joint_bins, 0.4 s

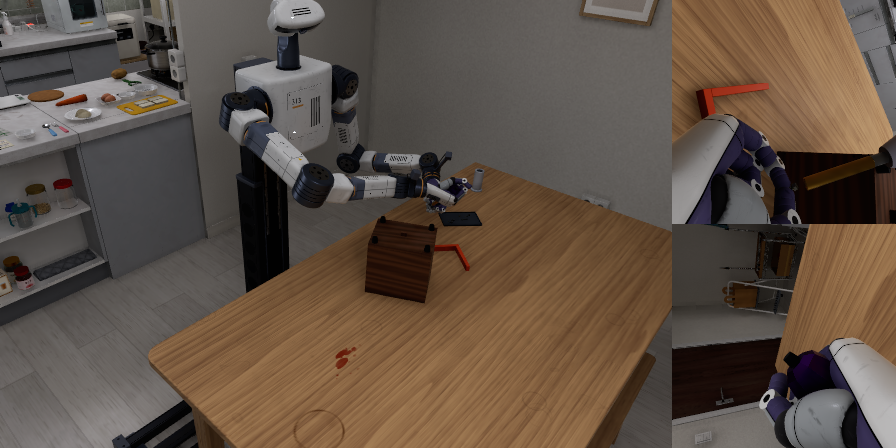R joints 70 3 -100 80 152 38 57, 606 241 306, 30 90 32, 81 -6 -58, 0, tips 35 66 102, 20 37 68, 6 36 68, -9 31 65, -21 31 64. L joints -7 15 21 103 78 -71 51, 480 246 158, 19 -98 -4, -78 -18 60, 0, tips 18 -40 106, 19 -53 107, 7 -45 63, -10 -43 56, -22 -42 51. Torso joints 761. Base. Camera 1315 -1131 1065, -58 62 -53, 73 69 2

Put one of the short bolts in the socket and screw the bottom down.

128 128 128 128 128 128 128 0 128 128 128 128 128 128 128 128 128 128 128 128 128 128 128 130 129 126 131 125 128 133 0 128 128 128 128 128 128 128 128 128 128 128 128 128 128 128 128 128 128 128
